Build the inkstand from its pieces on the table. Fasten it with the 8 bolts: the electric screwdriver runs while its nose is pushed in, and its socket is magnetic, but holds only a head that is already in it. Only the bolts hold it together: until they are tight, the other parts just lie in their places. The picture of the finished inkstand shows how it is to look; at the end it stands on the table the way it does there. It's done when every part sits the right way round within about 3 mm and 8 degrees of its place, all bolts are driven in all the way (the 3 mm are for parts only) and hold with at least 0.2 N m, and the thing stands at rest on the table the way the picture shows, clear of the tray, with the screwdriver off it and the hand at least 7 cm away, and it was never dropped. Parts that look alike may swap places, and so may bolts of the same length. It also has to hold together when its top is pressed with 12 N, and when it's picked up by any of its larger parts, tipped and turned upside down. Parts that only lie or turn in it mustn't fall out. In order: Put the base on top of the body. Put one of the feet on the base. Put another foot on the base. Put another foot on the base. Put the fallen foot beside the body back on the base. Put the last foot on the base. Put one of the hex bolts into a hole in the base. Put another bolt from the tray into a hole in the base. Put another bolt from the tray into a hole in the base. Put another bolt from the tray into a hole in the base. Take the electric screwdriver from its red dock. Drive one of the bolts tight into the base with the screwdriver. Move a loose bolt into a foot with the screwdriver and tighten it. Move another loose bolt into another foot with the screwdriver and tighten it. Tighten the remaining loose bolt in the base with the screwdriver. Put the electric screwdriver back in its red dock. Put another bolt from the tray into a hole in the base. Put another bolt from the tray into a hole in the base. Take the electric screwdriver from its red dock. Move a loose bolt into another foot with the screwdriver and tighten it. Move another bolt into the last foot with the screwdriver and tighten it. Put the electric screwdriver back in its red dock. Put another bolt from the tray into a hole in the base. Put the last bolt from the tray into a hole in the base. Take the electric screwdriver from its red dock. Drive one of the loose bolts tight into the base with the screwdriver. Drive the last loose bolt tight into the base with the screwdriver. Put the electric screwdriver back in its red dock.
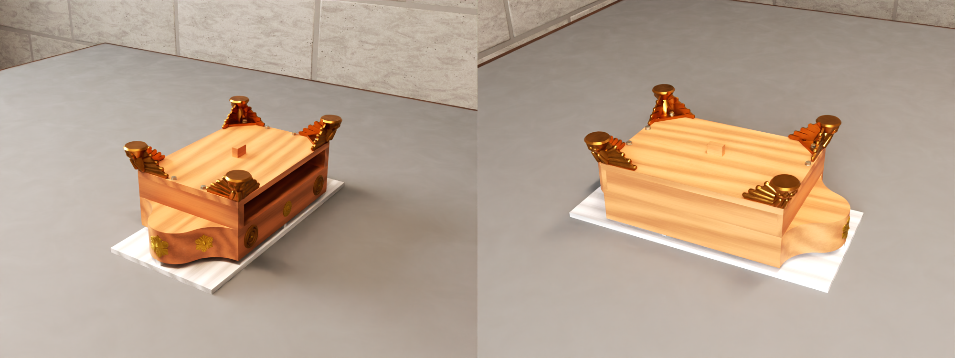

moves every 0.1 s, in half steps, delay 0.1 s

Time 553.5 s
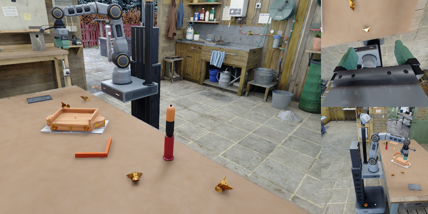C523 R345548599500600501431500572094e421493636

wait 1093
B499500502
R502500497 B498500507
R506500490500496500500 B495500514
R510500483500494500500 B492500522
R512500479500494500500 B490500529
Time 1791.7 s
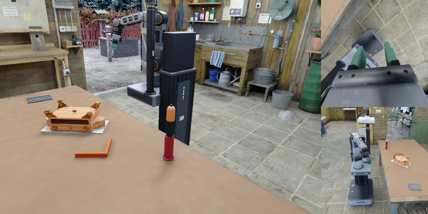C523 R402560688476597494476500597048e491501661

R498500499 B548499501
R500498496 B540499502
B531499502
B522499502
R501500498 B513499502
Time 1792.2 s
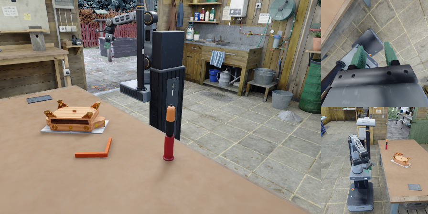C523 R387560704476597494476500597048e477501675

hold
hold
hold
R501500503
hold
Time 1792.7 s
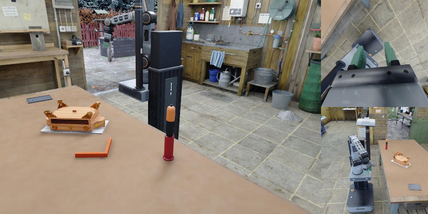C523 R386560704476597494476500597048e476501676

hold
hold
hold
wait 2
B500500500
hold
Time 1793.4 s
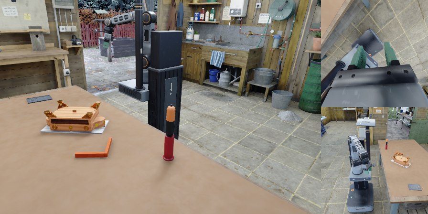C523 R386560705476597494476500597048e476501676

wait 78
B501500503
R499500495500498500500 B502500508
R496500488500496500500 B505500516
R492500481500494500500 B507500523
R492500479500494500500 B509500531
R493500477500494500500 B511500537
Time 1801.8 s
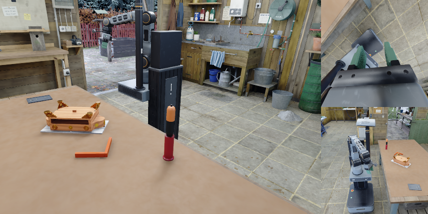C523 R382560699476597493469500595048e474501678

R495500478500494500500 B513501544
R494500480500494500500 B515501550
R496500479500494500500 B517501555
R498500480500494500500 B519501560
R499500483500494500500 B520501566
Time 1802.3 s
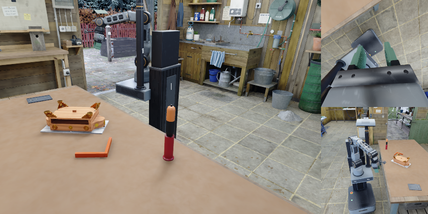C523 R372560680478597488448499585048e466501682

R500500481500494500500 B521501571
R501500482500494500500 B523502575
R500500484 B524502580
R501500487498496499500 B525502582
R503498488 B526502584
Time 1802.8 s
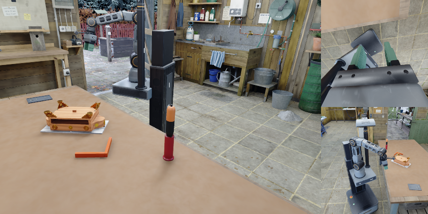C523 R364560654483597482424499566048e453501684

R502500492500498500500 B527502586
R502500492500498500500 B527502589
R504500493500496500500 B527503590
R503500495 B527503589
B528503588
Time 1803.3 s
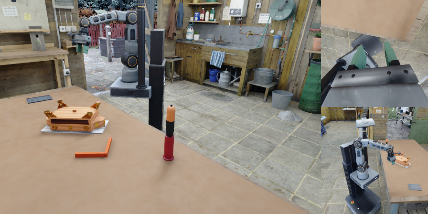C523 R365560624491597477407500536048e437501683

R499500502 B527502585
R498500503500502500500 B526502585
B526502584
R497500501 B525502583
R495500501500502500500 B524502579
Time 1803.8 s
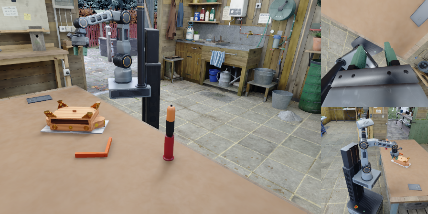C523 R372560599498597475400500507048e424501677

R494500506 B523502575
R491500507500504500500 B522502570
R487500506500504500500 B520502565
R486498508500504500500 B518502560
R486498508500504500500 B517502555
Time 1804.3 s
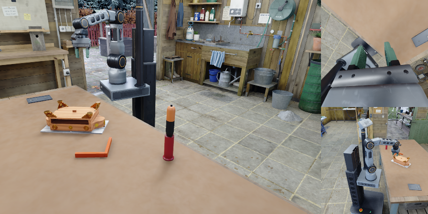C523 R382560581504597476401500483048e415501669

R484500507500506500500 B515501548
R481500508500506500500 B513501542
R481500508500506500500 B511501537
R484500507500506500500 B510501531
R481500508499506502500 B508501524
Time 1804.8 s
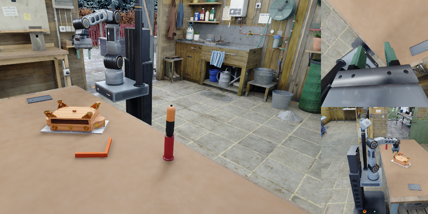C523 R387560572507597476404500472048e411501663

R479500508499506502500 B505501516
R479500508500506500500 B502501509
R479500508500506500500
R480500506500506500500
R485500505
